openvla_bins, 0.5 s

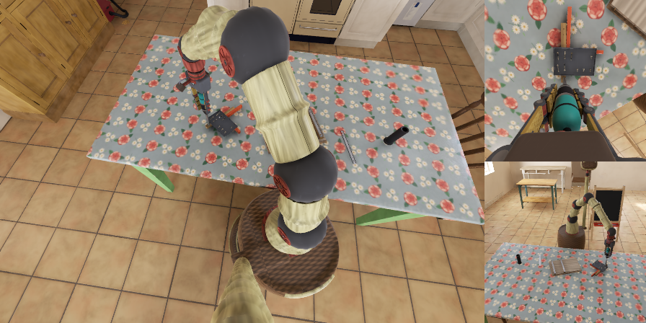R -175 -251 867, -2 44 90, 72 63 -29, 34. Base. Camera 1622, 0 -40 -91

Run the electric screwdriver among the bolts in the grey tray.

129 128 130 128 128 128 1 128 128 128
